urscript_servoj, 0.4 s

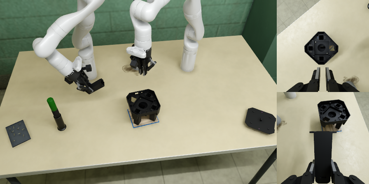R joints 31 31 75 117 131 -88 -24, 384 -299 218, -1 52 -85, 100 0 -1, 29. L joints 44 27 -1 67 1 86 -9, 419 -24 331, 1 1 -100, -59 -81 -1, 12. Camera 1292 -143 1121, -68 7 -73, 12 99 -1
servoj([0.5400, 0.5365, 1.3103, 2.0439, 2.2895, -1.5322, -0.4265]) # right
rq_move(167) # right
servoj([0.7712, 0.4715, -0.0187, 1.1671, 0.0194, 1.5048, -0.1592]) # left
rq_move(219) # left

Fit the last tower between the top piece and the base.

servoj([0.0984, 0.7720, 0.9470, 2.1821, 2.1209, -1.8012, -0.0023]) # right
rq_move(255) # right
servoj([0.7716, 0.4728, -0.0185, 1.1648, 0.0194, 1.5071, -0.1599]) # left
